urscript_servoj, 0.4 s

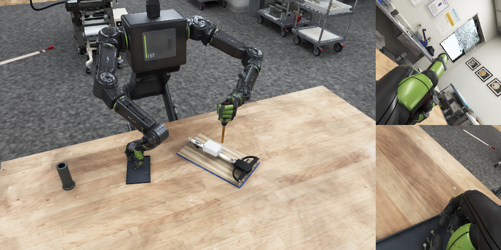R joints 80 19 -105 51 90 -108 -167, 513 -261 12, 8 -18 -98, -91 -41 0, 3, tips 18 34 107, 19 61 108, 7 44 74, -10 40 66, -21 39 60. L joints 64 43 -77 88 39 17 121, 589 45 267, 0 -99 10, -99 -1 -11, 0, tips 67 -94 79, 21 -38 75, 5 -31 66, -11 -30 65, -28 -43 75. Torso joints 363. Base. Camera 1402 -387 907, -73 30 -62, 38 93 1
servoj([1.3985, 0.3266, -1.8404, 0.8916, 1.5772, -1.8814, -2.9160]) # right
rq_move(247) # right
set_thumb([0.018, 0.034, 0.107]) # right
set_index([0.019, 0.061, 0.108]) # right
set_middle([0.007, 0.044, 0.074]) # right
set_ring([-0.010, 0.040, 0.066]) # right
set_little([-0.021, 0.039, 0.060]) # right
servoj([1.1226, 0.7568, -1.3495, 1.5390, 0.6813, 0.3010, 2.1161]) # left
rq_move(255) # left
set_thumb([0.067, -0.094, 0.079]) # left
set_index([0.021, -0.038, 0.075]) # left
set_middle([0.005, -0.031, 0.066]) # left
set_ring([-0.011, -0.030, 0.065]) # left
set_little([-0.028, -0.043, 0.075]) # left
set_torso([0.363])
set_base([0.000, 0.000, 0.0000])

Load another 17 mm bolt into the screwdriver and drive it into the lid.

servoj([1.3681, 0.3080, -1.8466, 0.8551, 1.5552, -1.8565, -2.9420]) # right
set_middle([0.007, 0.044, 0.073]) # right
set_little([-0.021, 0.039, 0.059]) # right
servoj([1.1271, 0.7576, -1.3535, 1.5399, 0.6792, 0.2978, 2.1179]) # left
set_thumb([0.064, -0.096, 0.080]) # left
set_index([0.021, -0.039, 0.071]) # left
set_middle([0.005, -0.034, 0.061]) # left
set_ring([-0.011, -0.032, 0.061]) # left
set_little([-0.029, -0.043, 0.072]) # left
set_base([0.000, 0.000, -0.0001])
